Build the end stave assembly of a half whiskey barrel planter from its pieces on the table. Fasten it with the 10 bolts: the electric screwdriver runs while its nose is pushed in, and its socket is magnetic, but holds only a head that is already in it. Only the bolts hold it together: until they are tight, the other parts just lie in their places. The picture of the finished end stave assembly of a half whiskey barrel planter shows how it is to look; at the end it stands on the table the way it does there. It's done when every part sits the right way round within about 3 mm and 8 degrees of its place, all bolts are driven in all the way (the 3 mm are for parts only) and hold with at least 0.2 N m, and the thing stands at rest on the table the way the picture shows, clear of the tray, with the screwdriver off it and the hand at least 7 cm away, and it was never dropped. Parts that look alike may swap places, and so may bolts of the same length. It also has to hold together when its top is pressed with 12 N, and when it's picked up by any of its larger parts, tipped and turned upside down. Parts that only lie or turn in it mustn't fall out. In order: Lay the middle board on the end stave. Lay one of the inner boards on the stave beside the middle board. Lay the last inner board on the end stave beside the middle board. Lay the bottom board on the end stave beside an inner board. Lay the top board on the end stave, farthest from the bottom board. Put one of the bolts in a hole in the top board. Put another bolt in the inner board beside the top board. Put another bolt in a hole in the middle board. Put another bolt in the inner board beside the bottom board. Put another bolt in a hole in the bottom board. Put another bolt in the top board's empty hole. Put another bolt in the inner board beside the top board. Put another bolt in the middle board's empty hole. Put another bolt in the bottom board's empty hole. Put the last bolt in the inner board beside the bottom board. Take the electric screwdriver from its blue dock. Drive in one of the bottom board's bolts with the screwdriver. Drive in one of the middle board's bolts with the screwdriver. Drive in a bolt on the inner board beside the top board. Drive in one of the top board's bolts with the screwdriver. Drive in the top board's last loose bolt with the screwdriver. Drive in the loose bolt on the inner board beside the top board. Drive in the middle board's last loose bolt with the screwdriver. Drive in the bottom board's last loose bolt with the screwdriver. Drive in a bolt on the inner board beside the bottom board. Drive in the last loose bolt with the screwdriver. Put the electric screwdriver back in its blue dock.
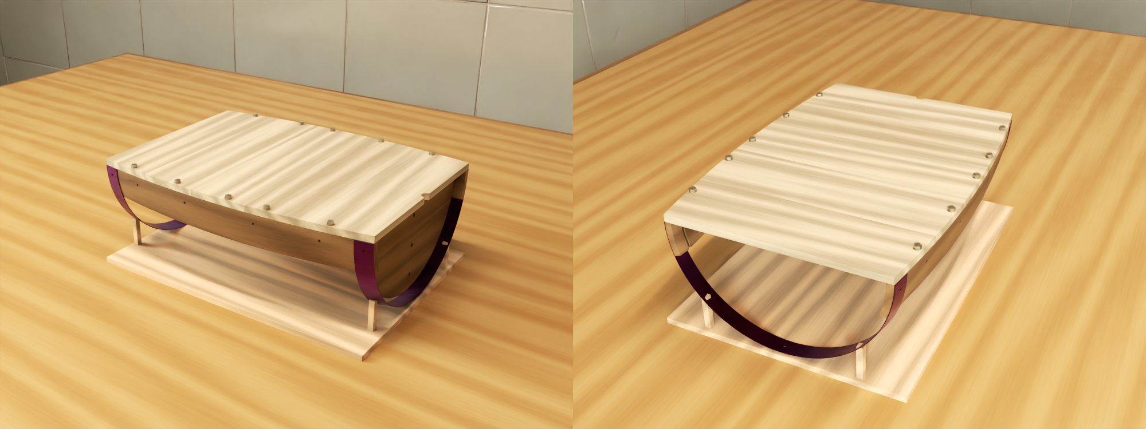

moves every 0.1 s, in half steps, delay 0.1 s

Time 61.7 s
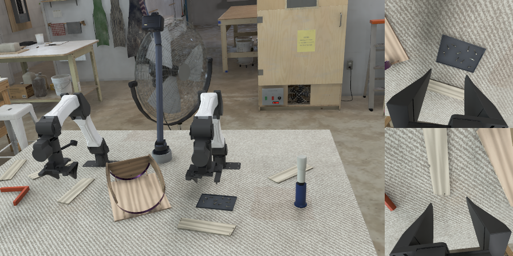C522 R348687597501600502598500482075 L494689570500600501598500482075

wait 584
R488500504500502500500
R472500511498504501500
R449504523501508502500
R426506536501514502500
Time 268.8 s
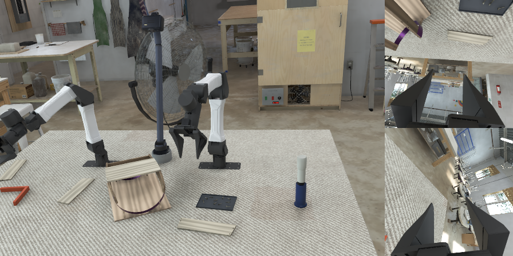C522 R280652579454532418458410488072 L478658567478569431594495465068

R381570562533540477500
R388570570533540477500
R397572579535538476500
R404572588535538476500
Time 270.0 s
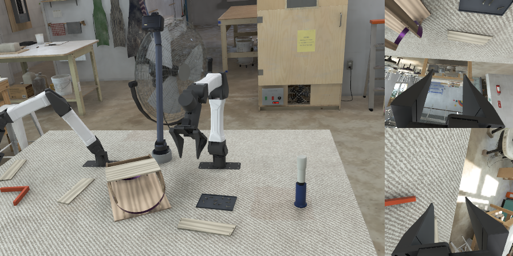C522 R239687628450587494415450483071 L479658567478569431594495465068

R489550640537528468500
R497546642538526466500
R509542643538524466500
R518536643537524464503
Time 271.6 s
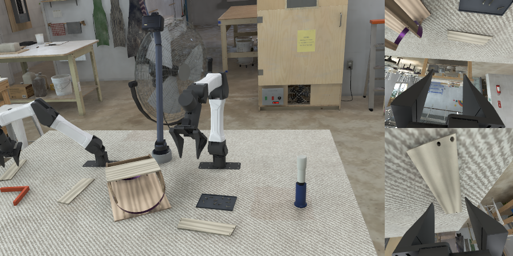C522 R245706679497590544400497499070 L479658567478569431594495465068

hold
hold
hold
hold
hold
hold
hold
hold
hold
hold
hold
hold
R499502503
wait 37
R500512504502500499500
R500528509501500497500
R501534511500498496500
R501530511
R501522511501500497500
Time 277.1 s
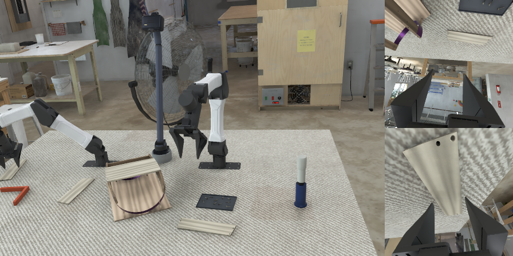C522 R245709680498590545400498499070 L479658567478569431594495465068

R502518508
hold
hold
hold
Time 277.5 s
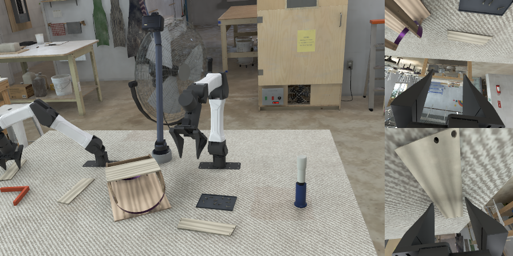C522 R245711681498589545400498499070 L479658567478569431594495465068

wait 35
R502508499
R501506497500500500495
R501506502
R502506504499500498495
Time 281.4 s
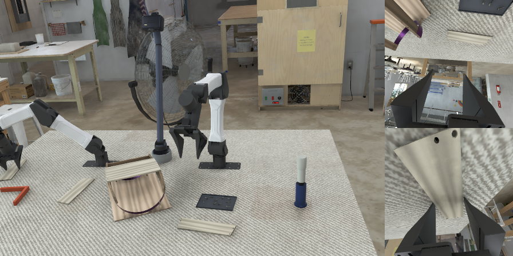C522 R245712680498590545400498499065 L479658567478569431594495465068

hold
R501502497499500498495
hold
R501502502500500500495
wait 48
R502496499 L497498499497500504500
R500478500498500501500 L479494495499500510500
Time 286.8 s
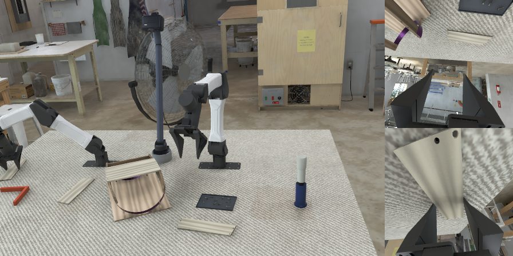C522 R245712680498589545400498499061 L478658567478569431594495465068

R498458492496500502500 L457490492501498518500
R495448462492494507500 L433484489503496530500
R493446436485490510500 L408478486503494544500
R492452402475482513500 L389470485506494553500
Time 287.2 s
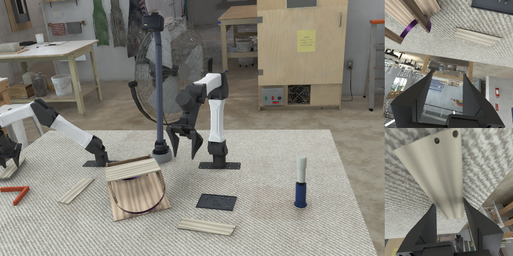C522 R245706676496591541400497497061 L469656566469565431594510467068

R493452379469478514500 L377462487510494561500
R499450368466476516500 L374456493514496563500
R506446367466474516500 L373452501516496564500
R515444369466474514500 L371450510521498564500
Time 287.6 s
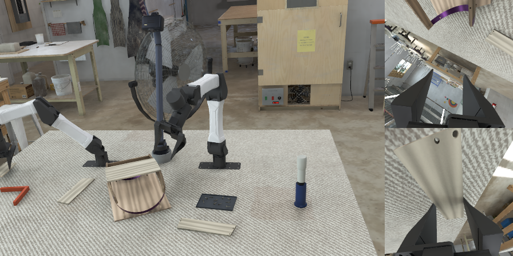C522 R245699654484596521402487485061 L448649564449556434585545473068

R521442370465472512500 L371448518525502564500
R528442371465472512500 L371444522529504562500
R534440374465470512500 L374442527532506560500
R542438375467470511500 L377440533536508558500
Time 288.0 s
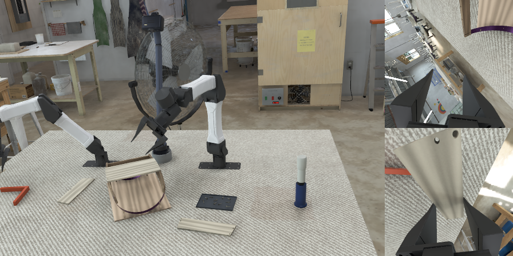C522 R249691632476597499407477473061 L426640568430543443562576482068

R547436377466470509500 L381438541539512556504
R552434378466468509500 L386434550544514556500
R559436382464466508500 L392434561547518554497
R564436383464466508500 L397434567550520550500
